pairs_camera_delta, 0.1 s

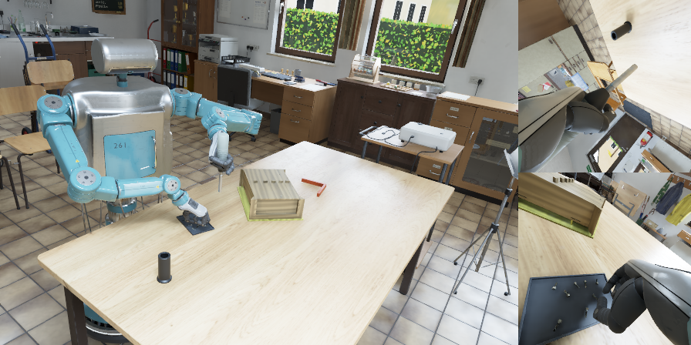R -246 206 1510, -13 78 62, 98 20 -5, 2, tips 18 35 106, 18 59 108, 7 44 74. L -72 -14 1219, 78 54 -33, 61 -53 58, 0, tips 36 -65 102, 19 -34 73, 5 -34 72. Base. Camera 841, 10 -91 -40

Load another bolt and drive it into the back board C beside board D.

R: position x=+0 y=+0 z=+1 grip=-1 index index_x=+0 index_y=-1 index_z=+0 middle middle_x=+0 middle_y=+0 middle_z=+0 | L: position x=+0 y=-1 z=+0 rotation rx=+0.2 ry=-0.1 rz=+0.3 thumb thumb_x=-2 thumb_y=-7 thumb_z=-4 index index_x=+2 index_y=-9 index_z=-22 middle middle_x=+0 middle_y=-7 middle_z=-23 | base forward=+0 left=+0 turn_left=+0.0
